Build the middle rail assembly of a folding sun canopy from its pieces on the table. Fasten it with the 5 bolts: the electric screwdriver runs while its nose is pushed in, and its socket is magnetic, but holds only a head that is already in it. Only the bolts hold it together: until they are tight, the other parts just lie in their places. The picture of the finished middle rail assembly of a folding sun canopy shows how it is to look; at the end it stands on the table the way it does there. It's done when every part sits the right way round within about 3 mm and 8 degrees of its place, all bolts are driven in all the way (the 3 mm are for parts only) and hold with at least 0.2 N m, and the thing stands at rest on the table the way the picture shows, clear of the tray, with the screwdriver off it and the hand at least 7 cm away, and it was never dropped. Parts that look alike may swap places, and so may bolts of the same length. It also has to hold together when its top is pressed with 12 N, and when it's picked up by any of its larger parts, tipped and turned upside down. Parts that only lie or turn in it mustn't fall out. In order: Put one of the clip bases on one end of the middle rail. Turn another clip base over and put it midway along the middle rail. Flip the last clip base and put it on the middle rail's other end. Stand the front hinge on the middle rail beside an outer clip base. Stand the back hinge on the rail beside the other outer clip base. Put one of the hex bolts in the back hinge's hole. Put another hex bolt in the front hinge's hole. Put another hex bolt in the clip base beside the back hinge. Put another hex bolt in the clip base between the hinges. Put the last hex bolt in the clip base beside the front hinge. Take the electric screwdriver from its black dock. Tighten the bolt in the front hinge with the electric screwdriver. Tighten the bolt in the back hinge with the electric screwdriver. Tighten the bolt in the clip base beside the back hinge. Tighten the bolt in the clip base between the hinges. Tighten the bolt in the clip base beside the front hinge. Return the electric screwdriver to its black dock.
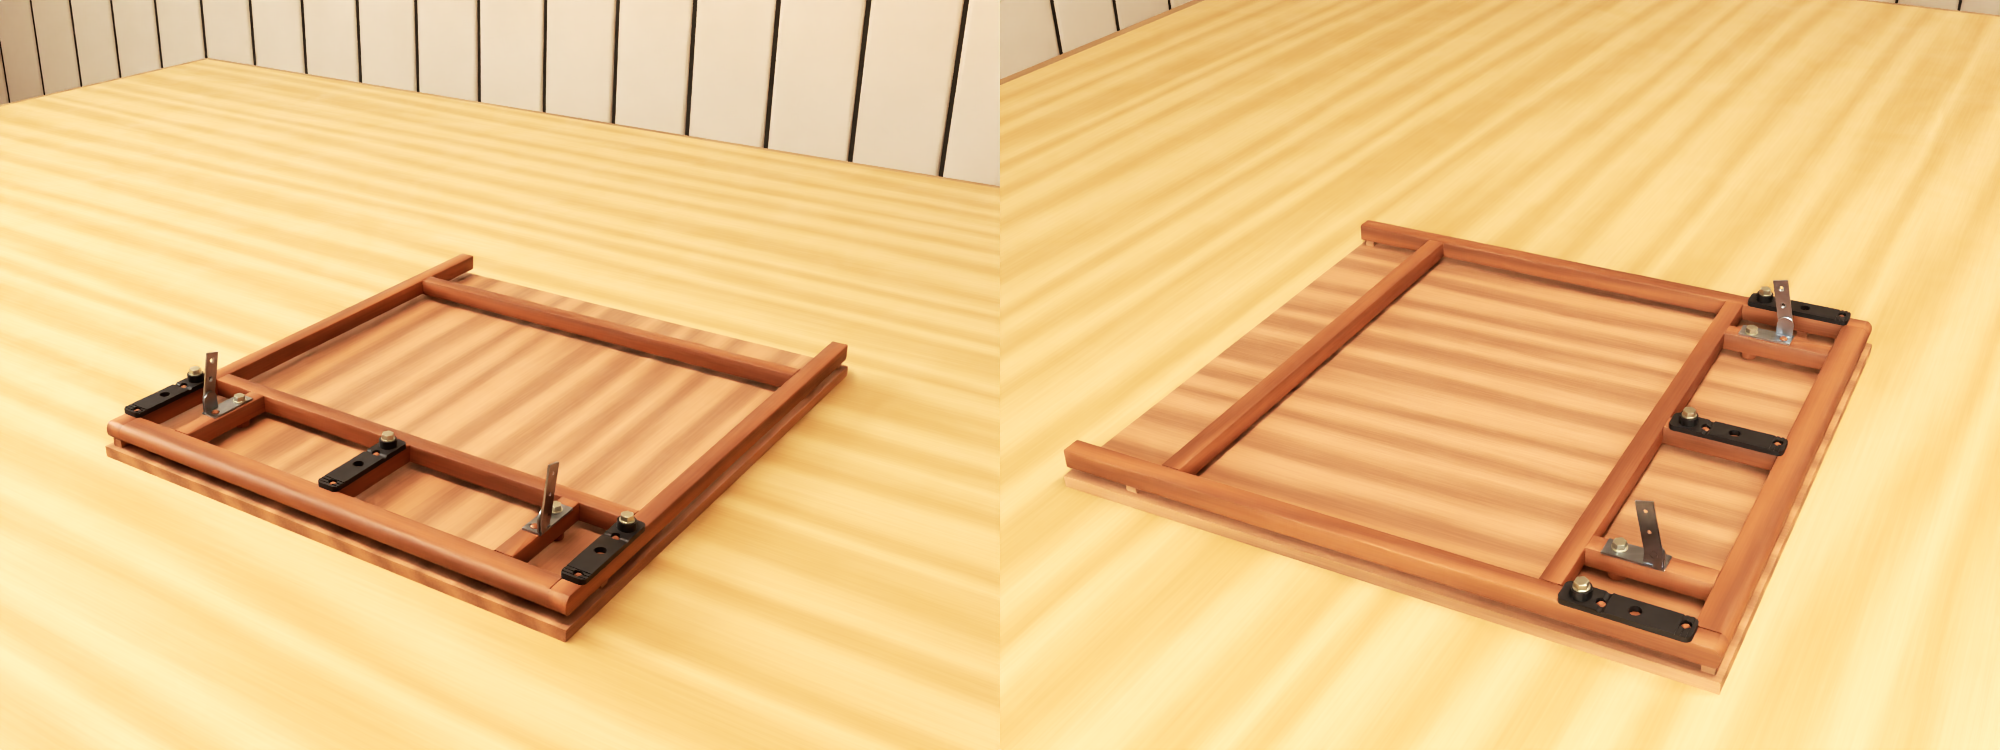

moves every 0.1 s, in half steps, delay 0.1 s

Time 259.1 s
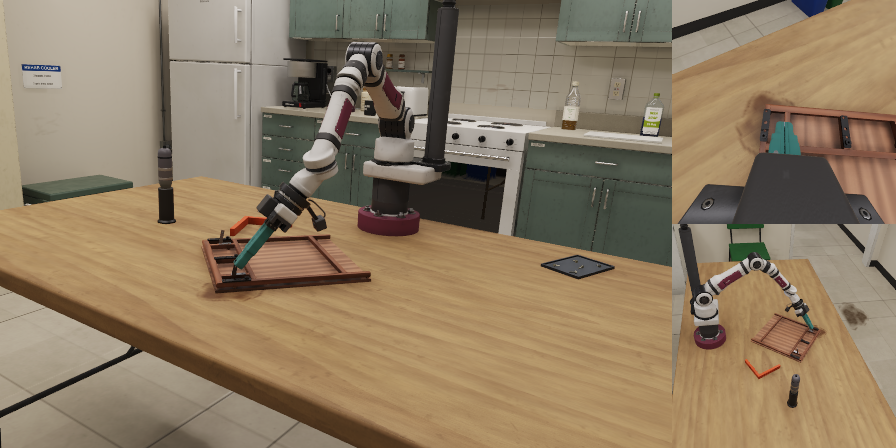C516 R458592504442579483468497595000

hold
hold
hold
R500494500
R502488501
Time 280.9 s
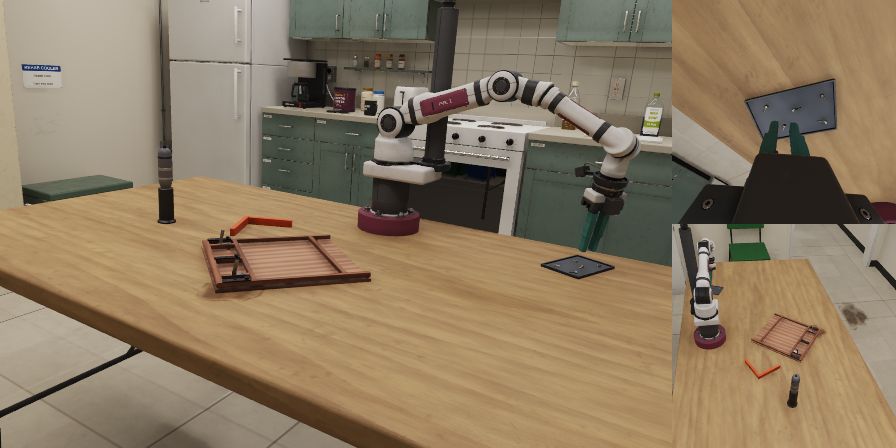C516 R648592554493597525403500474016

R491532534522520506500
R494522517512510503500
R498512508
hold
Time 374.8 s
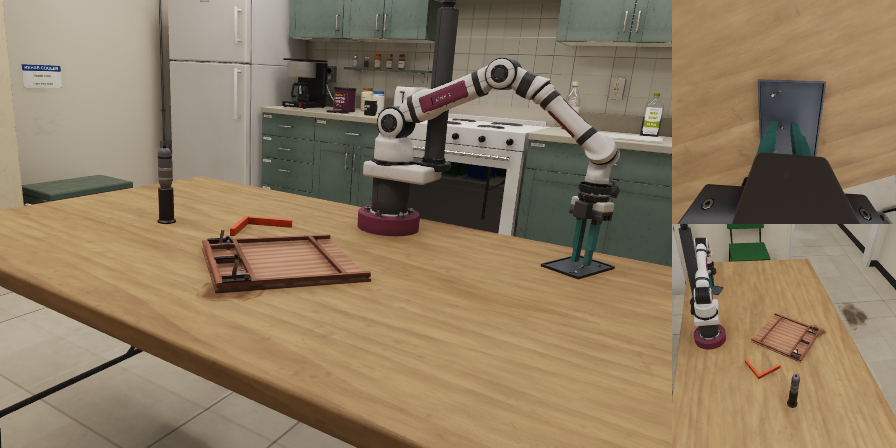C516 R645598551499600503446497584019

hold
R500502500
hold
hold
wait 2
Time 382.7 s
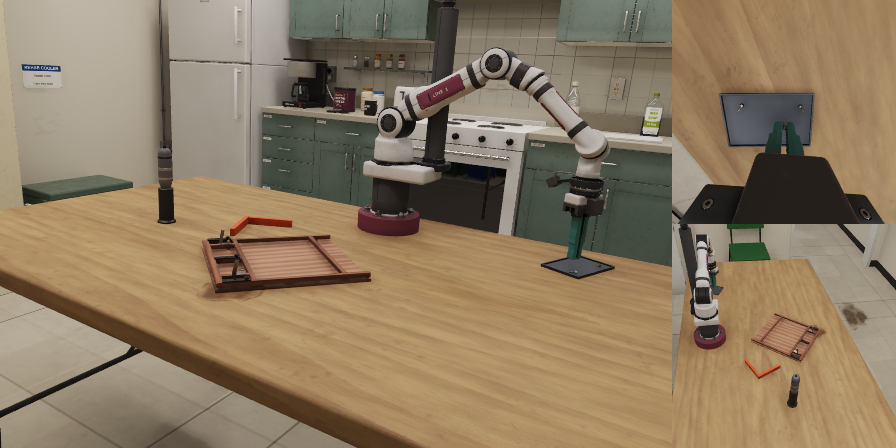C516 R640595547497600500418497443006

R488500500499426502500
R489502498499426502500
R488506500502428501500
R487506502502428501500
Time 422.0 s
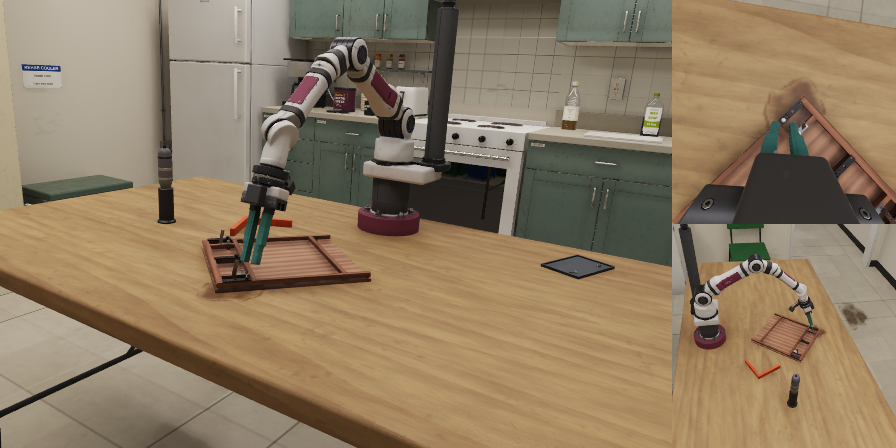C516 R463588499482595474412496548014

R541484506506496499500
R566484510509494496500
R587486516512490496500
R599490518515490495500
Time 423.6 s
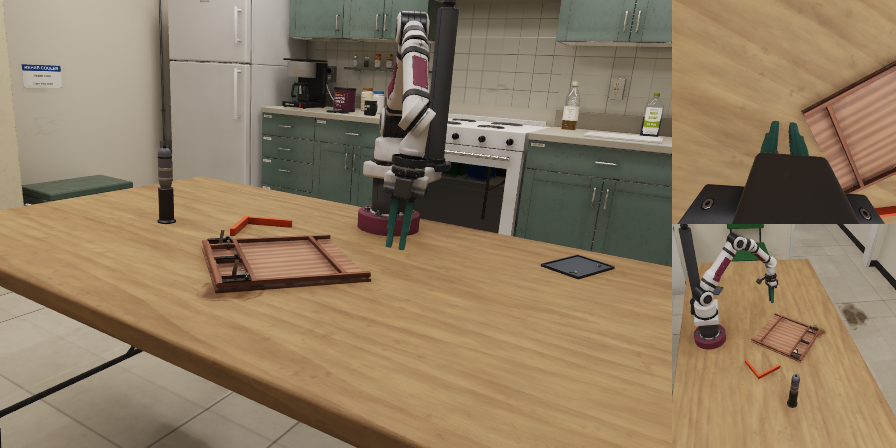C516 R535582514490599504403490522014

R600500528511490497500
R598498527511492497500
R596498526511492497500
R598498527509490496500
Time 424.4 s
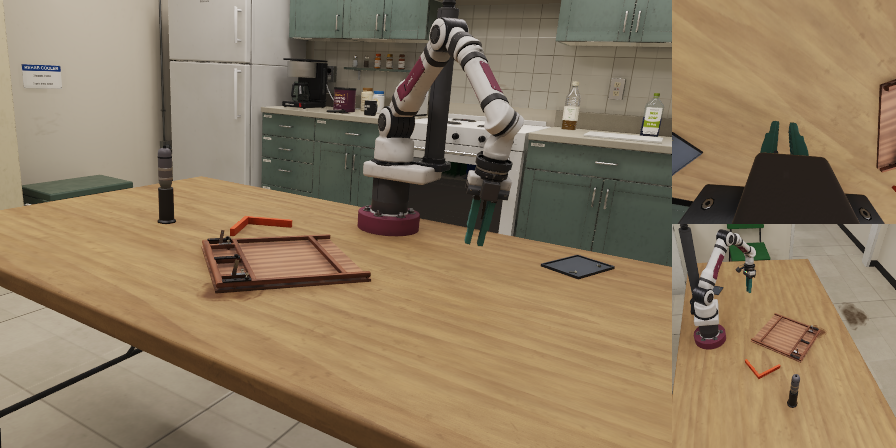C516 R577582524490598516401488507014

R600500533507492497497
R600500533507490497500
R598500535507490497500
R598502535508492495500
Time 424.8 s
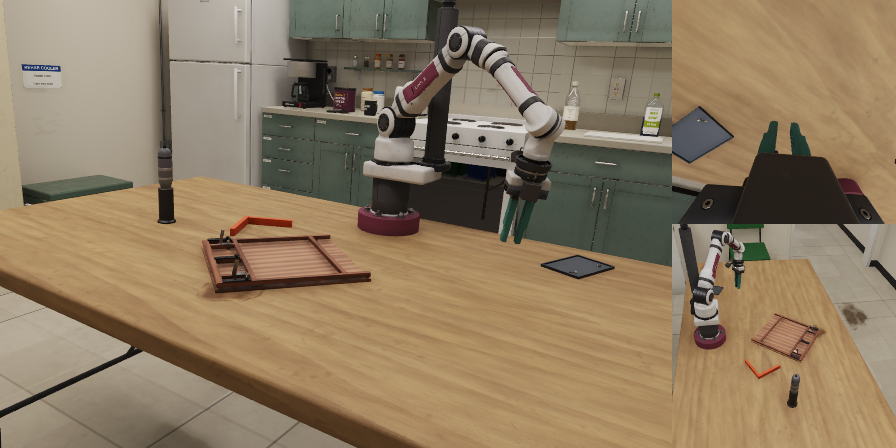C516 R599582531489597519401489500018

R600504536506492494500
R600510536503492495500
R600516533503492495500
R598520532503492495500
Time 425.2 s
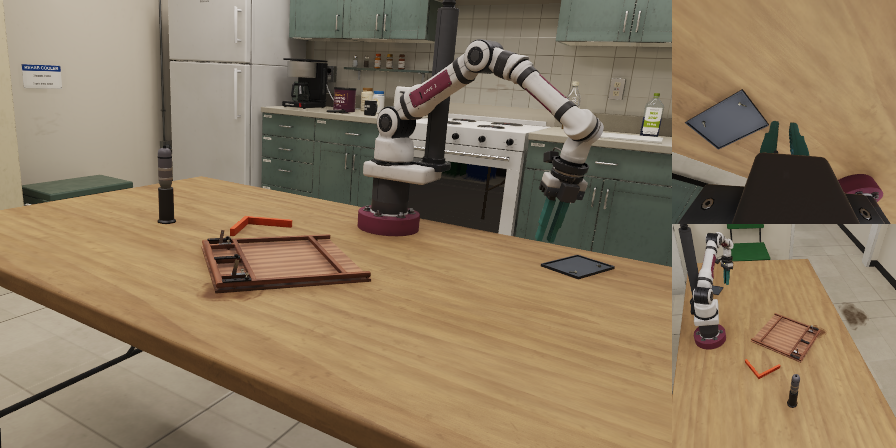C516 R620583538489597522401490493015

R595524532501490494500
R592526533500490493500
R589532535500492493500
R585538538500492493500
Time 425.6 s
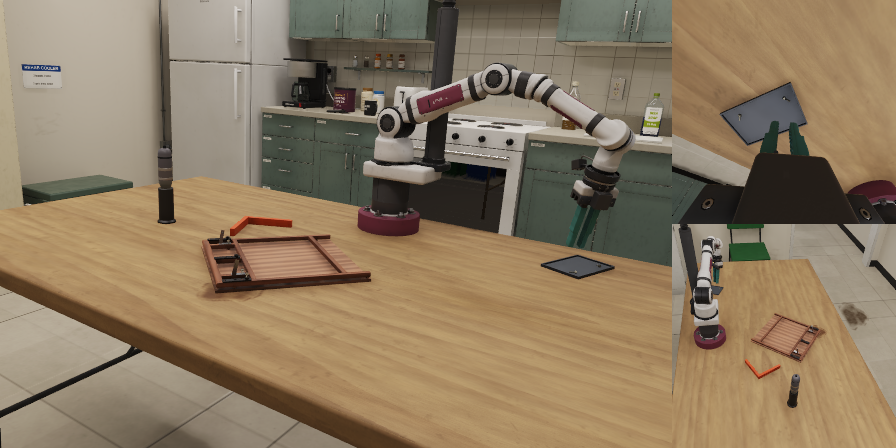C516 R640587545489597523401493486015

R571542537498494492500
R555540529500496493500
R533532518501496494500
R516520508500498496500
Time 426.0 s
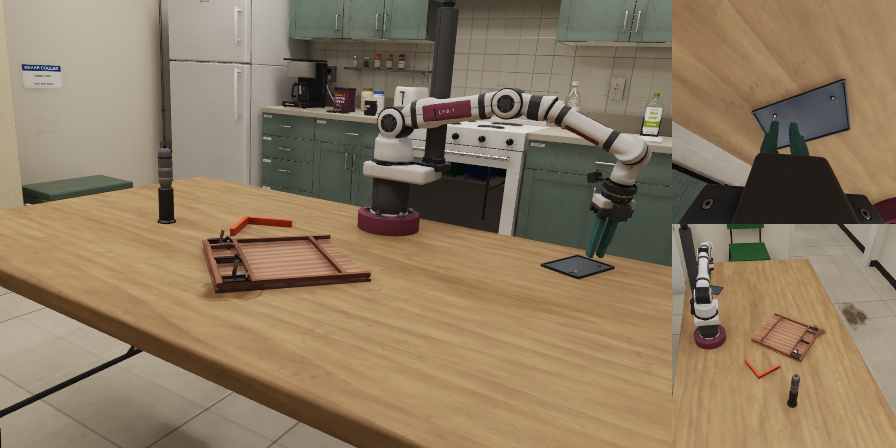C516 R655595552492597522402496481015

R509510501
hold
hold
R500500500
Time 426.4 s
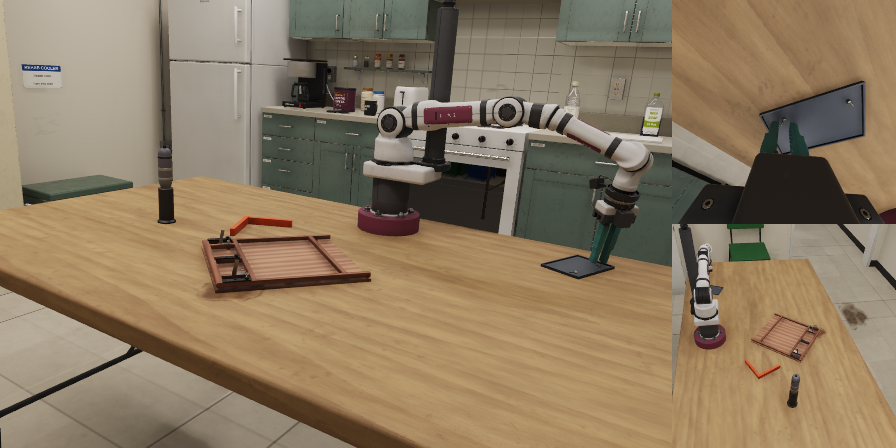C516 R657598553493597522402497480015

hold
hold
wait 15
R500500500500502500500
R500502500
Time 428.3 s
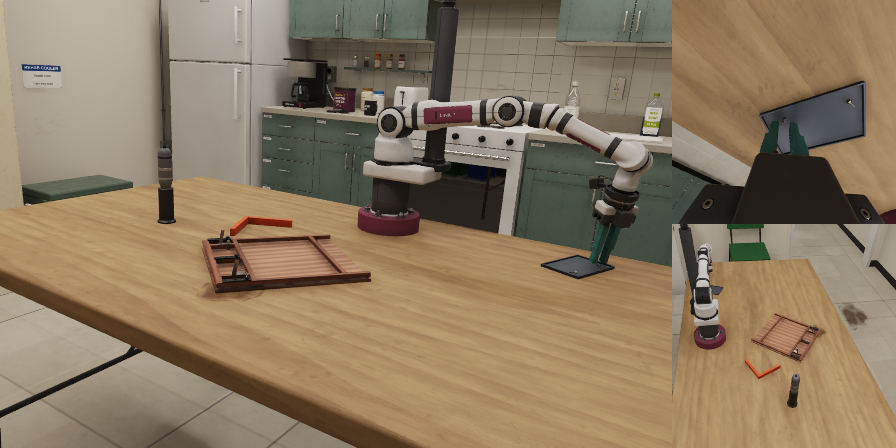C516 R657598553493597522402498480015

R500502500500504500500
R500502500
R500502500500504500500
R500504500
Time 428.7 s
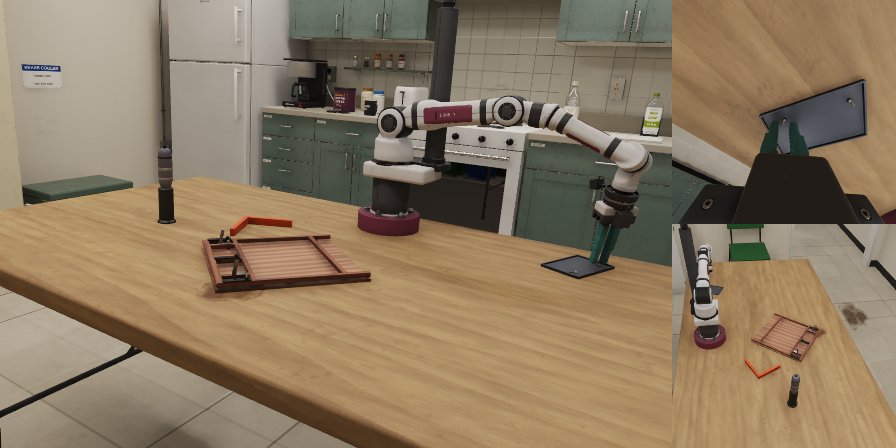C516 R657599553494597522402498483015

R500502500500502500500
R500502500500504500500
hold
R500502500500502500500
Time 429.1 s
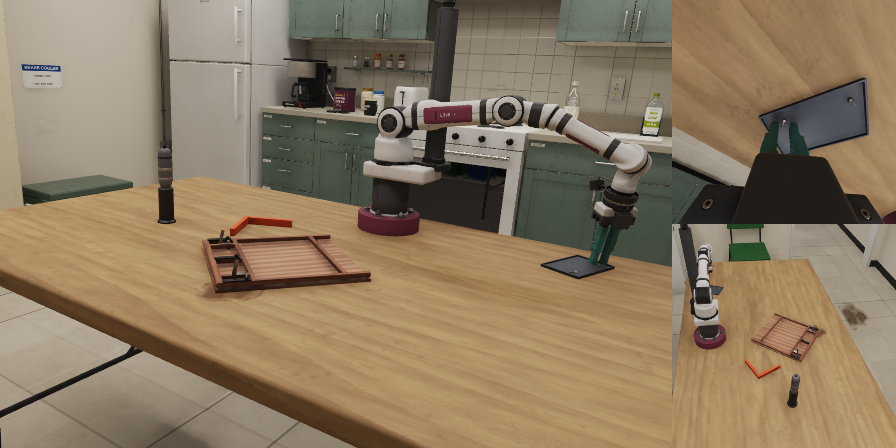C516 R657599554494597522401498485015

R502504501
R502508501
R500506500
R500504500498500499495
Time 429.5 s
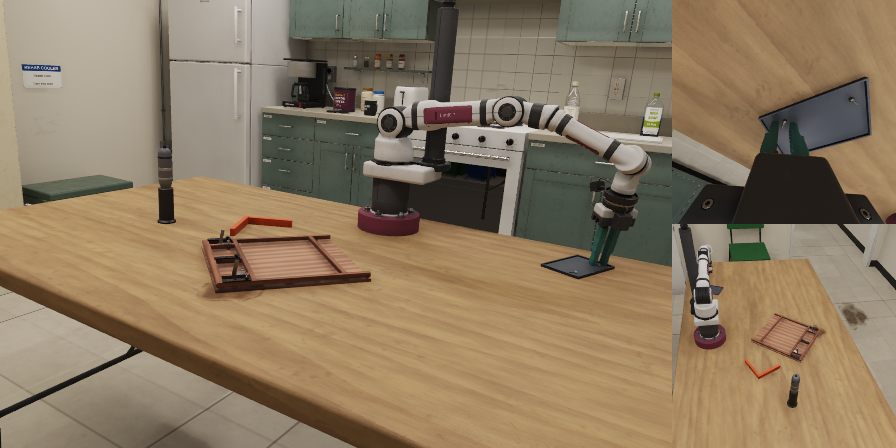C516 R657600554494597522401498486015

hold
R500502500
R500502500502500501505
hold
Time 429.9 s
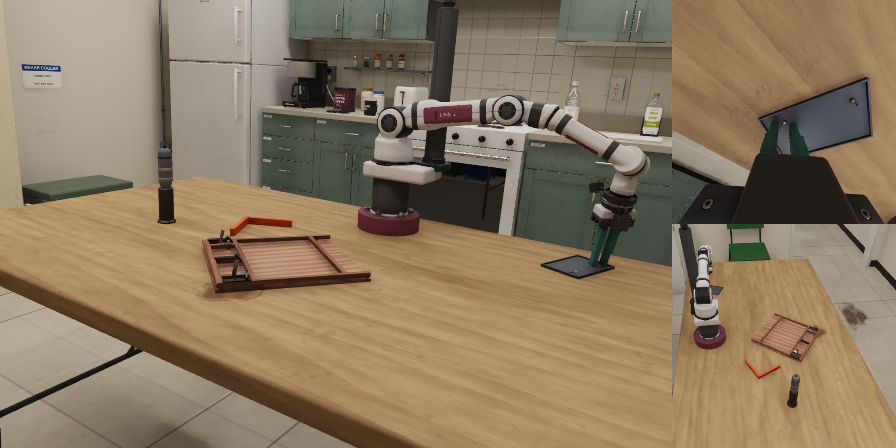C516 R657601554495597522401498486015

hold
R500502500500500500490
hold
hold
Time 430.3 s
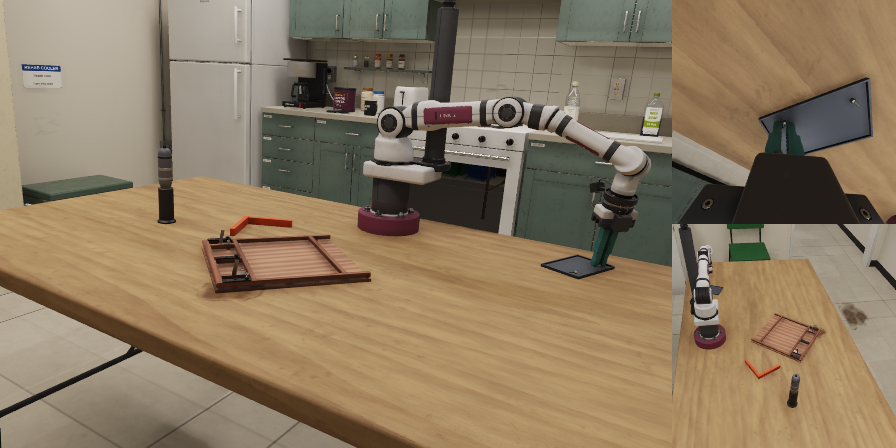C516 R657601554495597522401498486006

hold
hold
hold
hold
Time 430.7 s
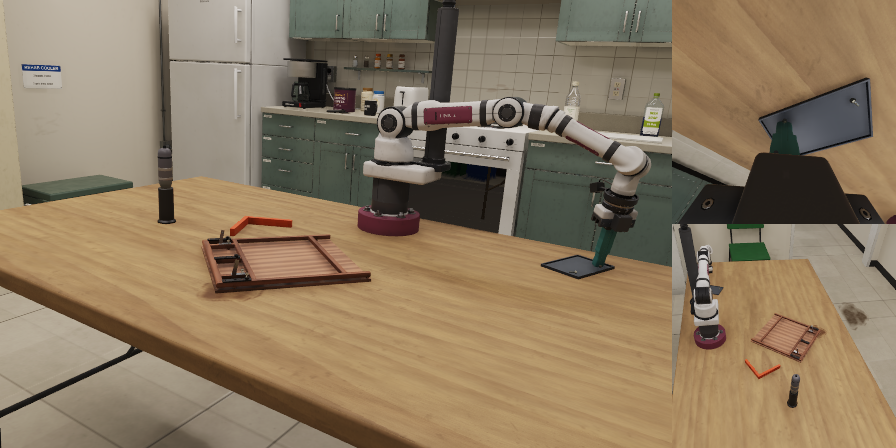C516 R657601554495597522401498486000

hold
hold
hold
hold
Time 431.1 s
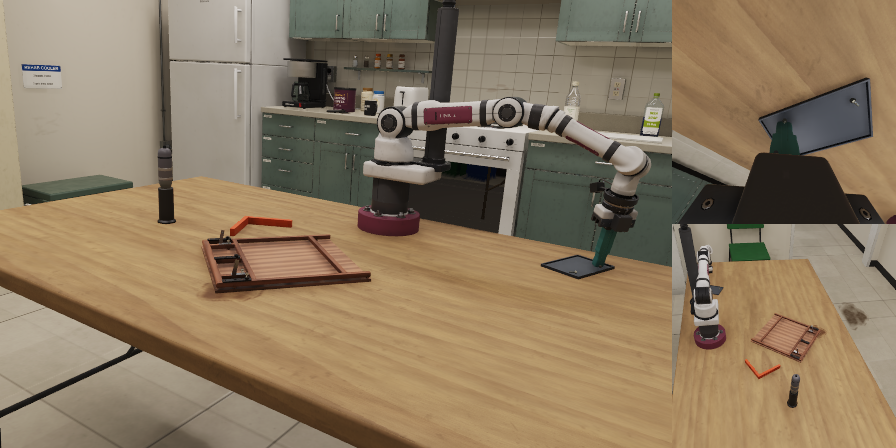C516 R657601554495597522401498486000

hold
hold
R500502500500500500516
hold
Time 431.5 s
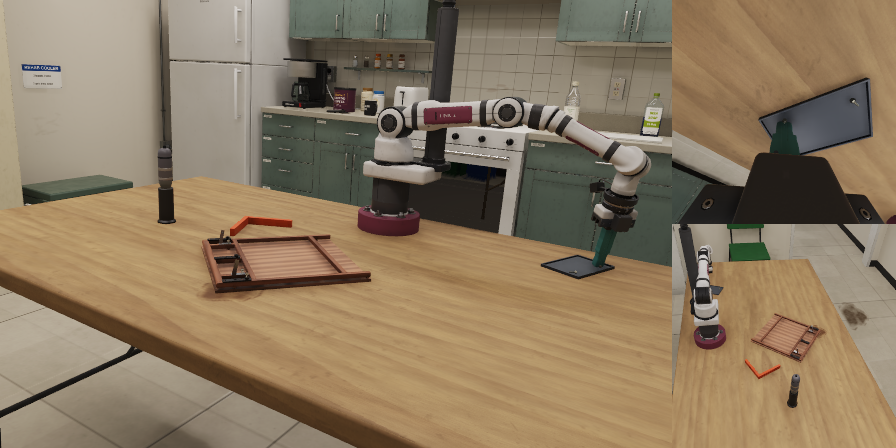C516 R657601554495597522401498486000

hold
hold
hold
R500502500
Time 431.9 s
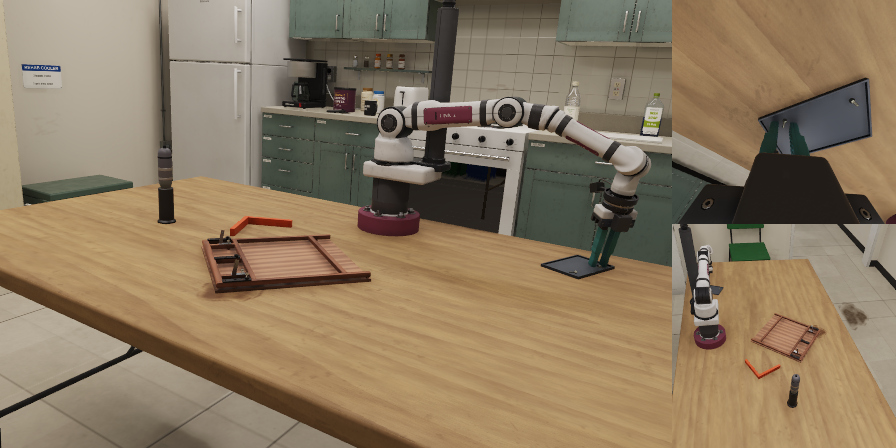C516 R657601553495597522401498486016

hold
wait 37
R499498502500500500506
R500486504500498500500
R500470504500494500514
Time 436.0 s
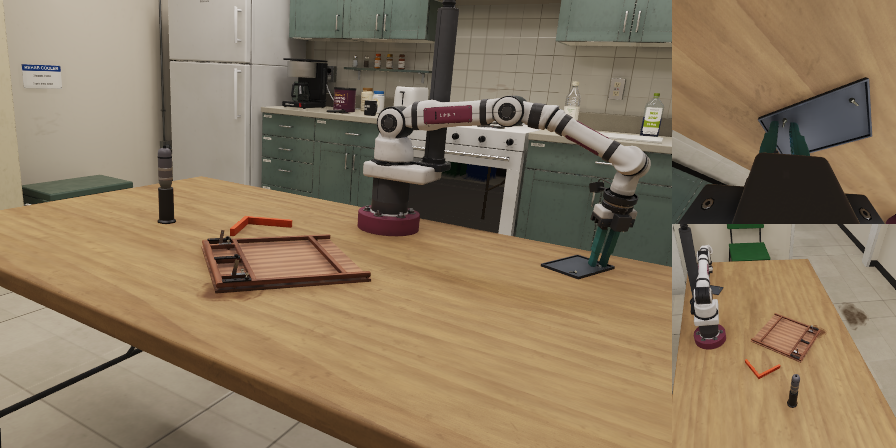C516 R657600554495597522401498486017

R500462504498492499500
R500464504498492499500
R501478503
R500492500
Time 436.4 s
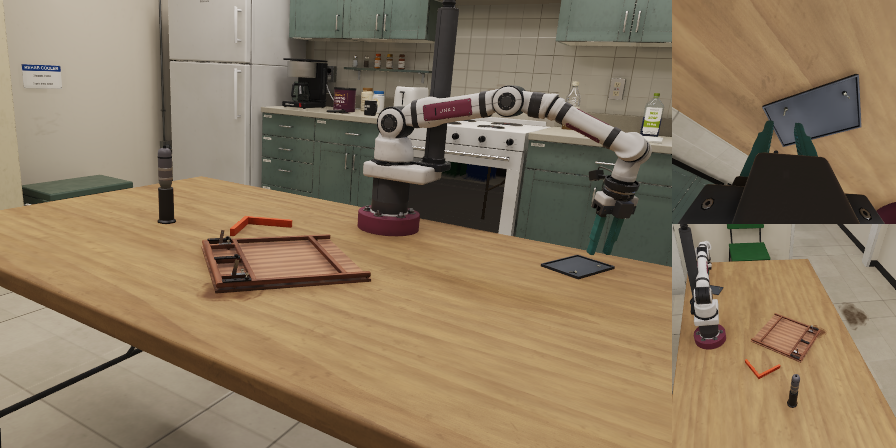C516 R657593555494598521402499481030

hold
hold
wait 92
R500504500500500500496
R499508497
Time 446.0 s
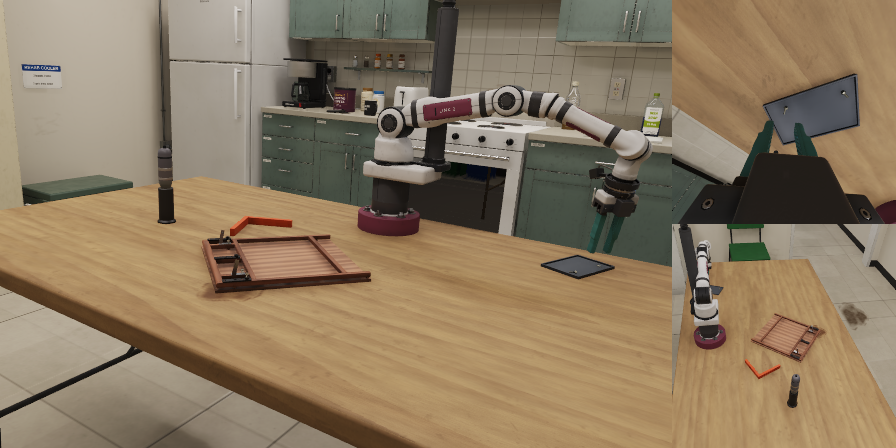C516 R657593555494598521402498481030

R499516494501500503490
R500526493
R500532493500500500496
R499530494
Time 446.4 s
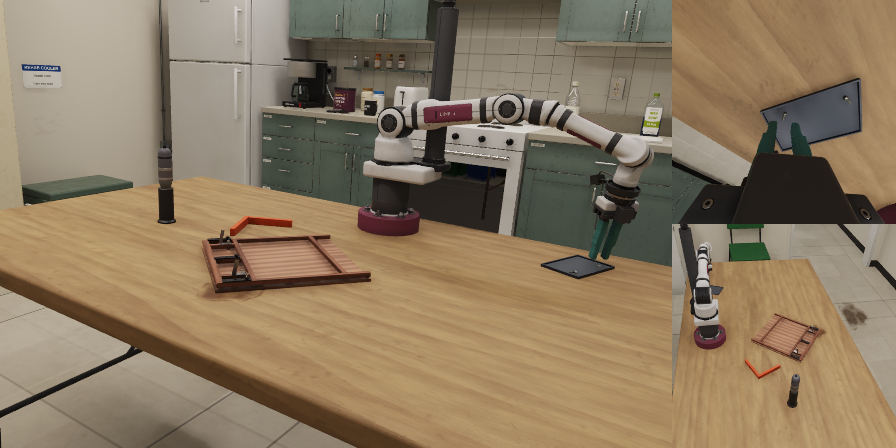C516 R657597553493597522402497481016

R499522497500502500500
R501514498
hold
hold
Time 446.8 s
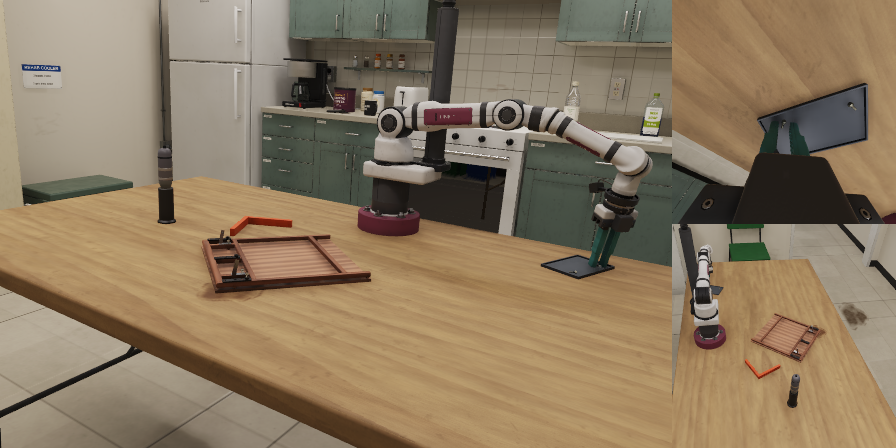C516 R657601553493597522402497481016

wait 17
R501502498
R501498498
R500500500
R500502500
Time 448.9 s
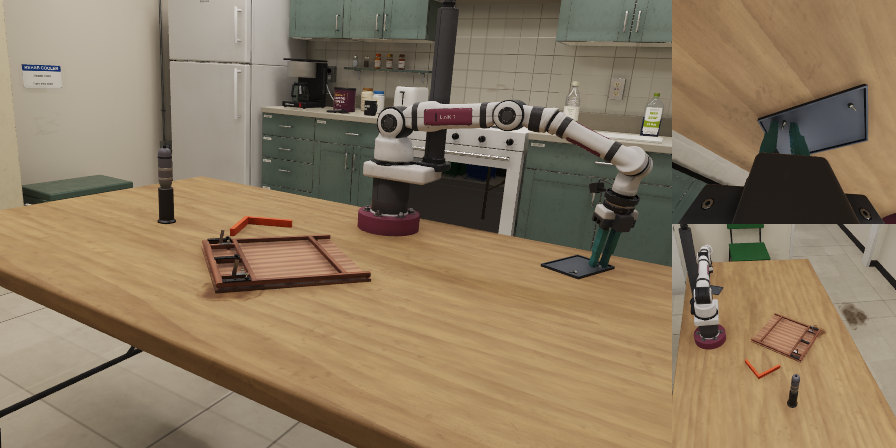C516 R657600553493597522402497481016

R500504500
R500502500500500500494
hold
hold
R500504500500500500505
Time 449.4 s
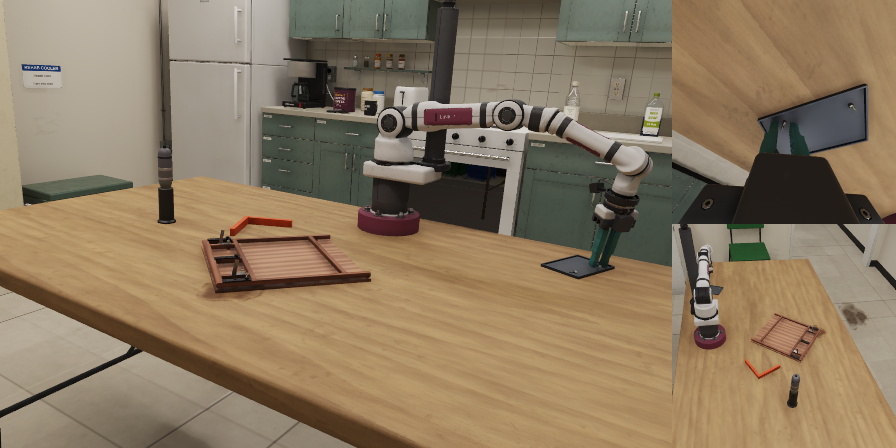C516 R657601553493597522402497481015

R500502500500500500490
hold
hold
hold
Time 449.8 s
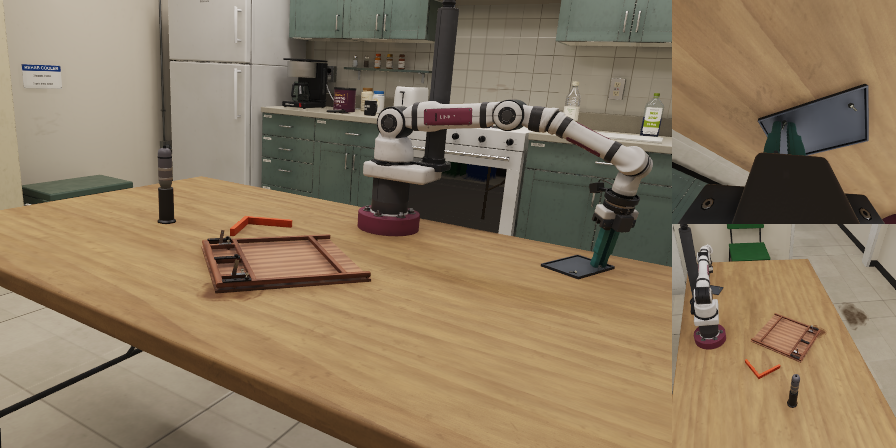C516 R657601553493597522402497481006

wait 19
R500496500500504500500
R499490502500514500500
R501486503500530500500
R500484504499546502500
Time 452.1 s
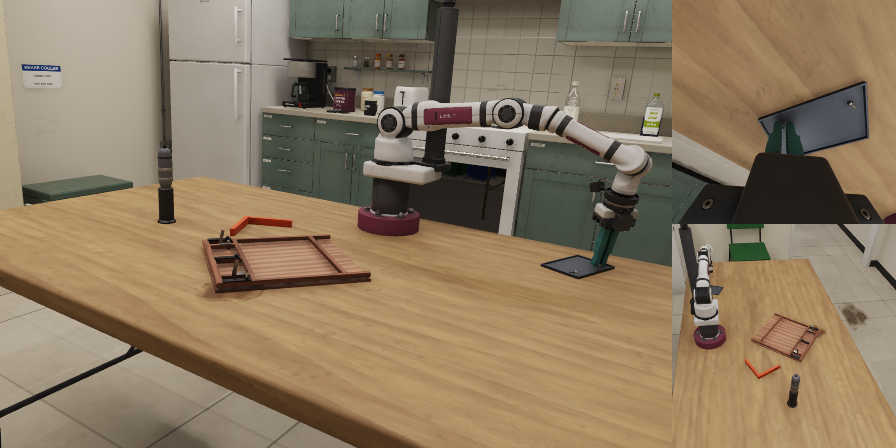C516 R657600553494597522401498486006

R501488506500560500500
R501494506500564500500
R500500504500558500500
R499504506501546498500
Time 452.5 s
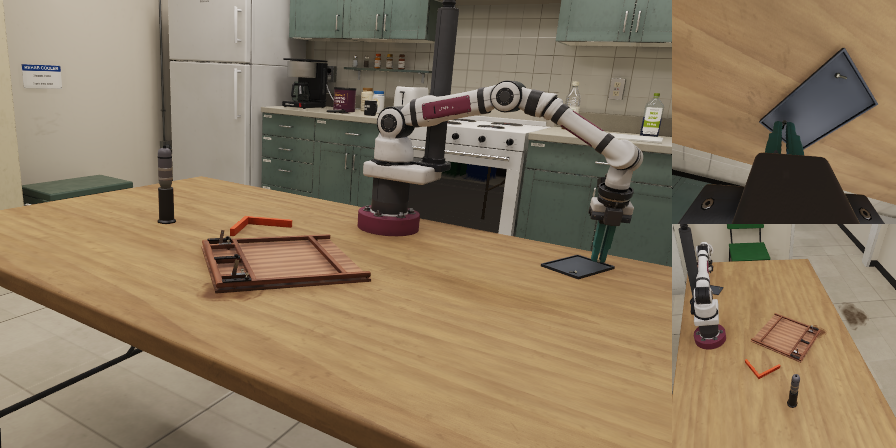C516 R657598555503598522404497527006

R500506504501530498500
R499506502502514501500
hold
R500502500
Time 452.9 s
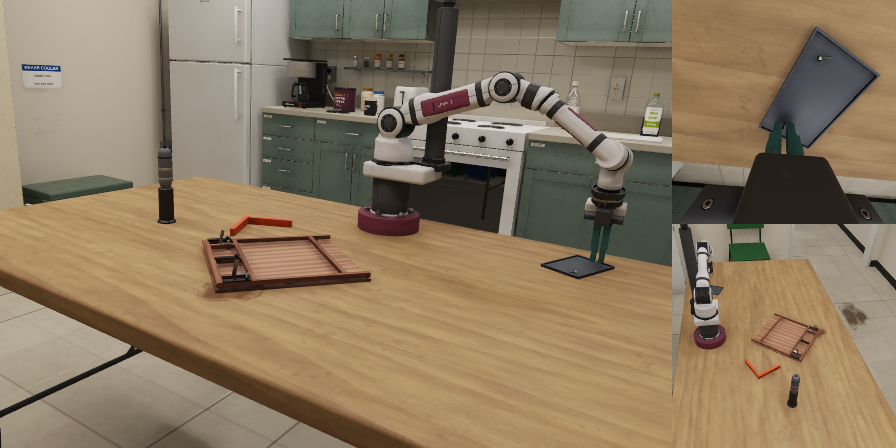C516 R656599556509597521413498549006

R500500500498500499500
R500500500
R500500500500500500500
hold
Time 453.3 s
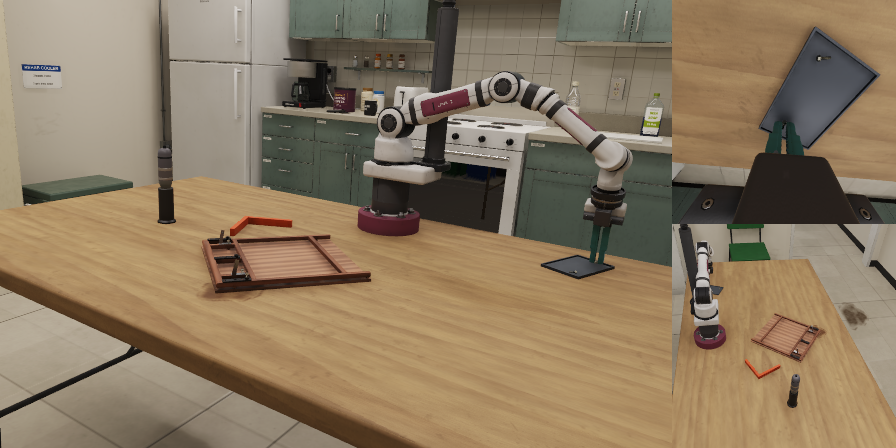C516 R656599556509597520413498549006

hold
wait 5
R500504500
R502512501
R502512501498502499500
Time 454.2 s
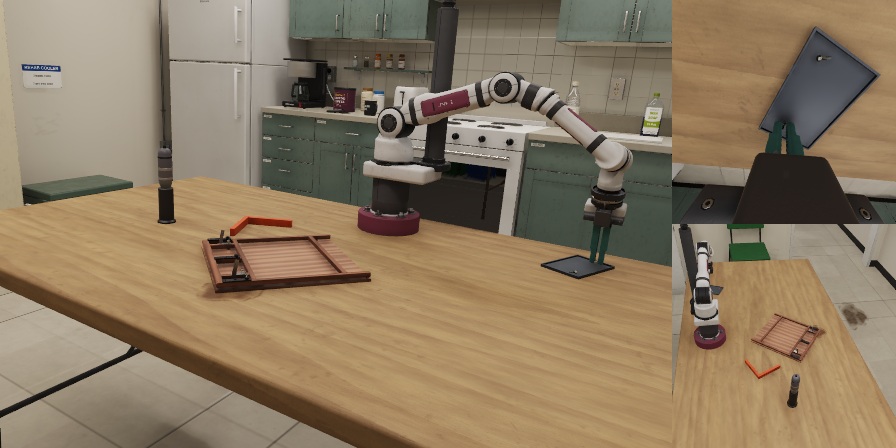C516 R656599556509597521413498549006

R500506500498502499514
R500502500500500500510
hold
hold
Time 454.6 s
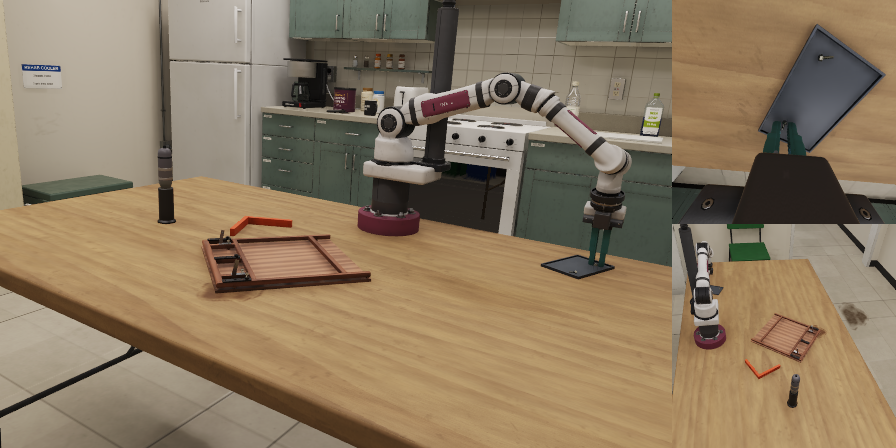C516 R656601556510597520413498550016

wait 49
R500496500503500499500
R498490499507502497500
R499482497517506487500
R499478497530508478500
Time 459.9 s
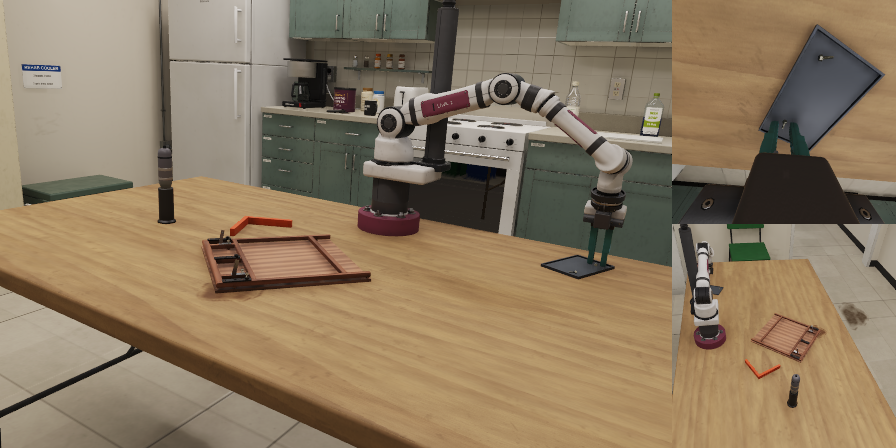C516 R656600556511597522414498550016

R499482497541512471500
R499486497550514465500
R500490496554516458500
R499492497552518457500
